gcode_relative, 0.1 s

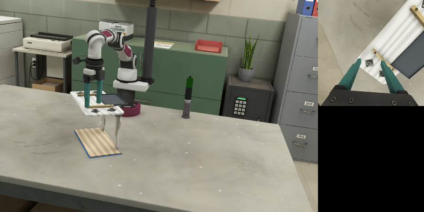R 545 14 224, 0 0 -100, -95 31 0, 60. Camera 1778 473 669, -94 -15 -32, -19 98 9

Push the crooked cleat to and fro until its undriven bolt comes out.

G91 G1 X-13.2 Y2.5 Z-0.2 A0.0 B-0.1 C-4.0 S60.3
